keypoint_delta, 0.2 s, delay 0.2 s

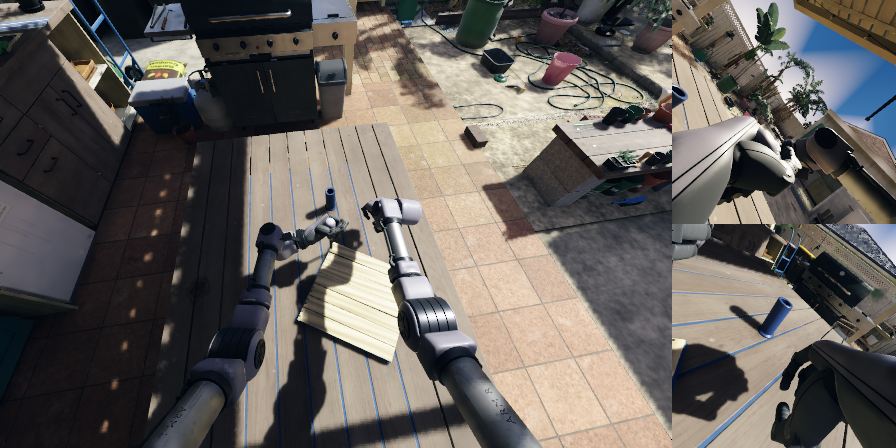R 134 775 458, -1 100 0, -49 0 87, 5, tips 15 32 108, 22 61 110, 5 44 74, -11 40 66, -27 37 59. L 41 638 341, 93 -10 -35, -35 8 -93, 0, tips 35 -63 104, 21 -37 69, 5 -36 69, -11 -32 63, -26 -32 57. Base. Head 0 60. Camera 1595, 0 87 50, 100 0 0

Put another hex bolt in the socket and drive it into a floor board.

R500500500500500499500500499t500500500i500500500m500500499r500500500l500500499 L499505499500498500500498500t499498499i498493487m503492489r501487492l500491491 B500500500
